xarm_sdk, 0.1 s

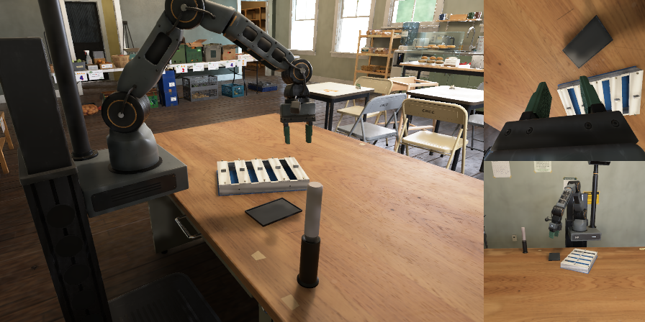R 460 -274 219, -9 -19 -98, -82 58 -4, 50. Base. Camera -169 -914 514, 52 77 -38, 83 -56 -2
arm.set_servo_cartesian([459.9, -273.8, 218.6, -177.6, -12.0, -125.7])
arm.set_gripper_position(452)
base.move(0.0, 0.0, 0.0)

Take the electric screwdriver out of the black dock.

arm.set_servo_cartesian([429.5, -312.9, 233.8, -177.6, -10.0, -128.0])
base.move(0.2, 0.0, 0.0)
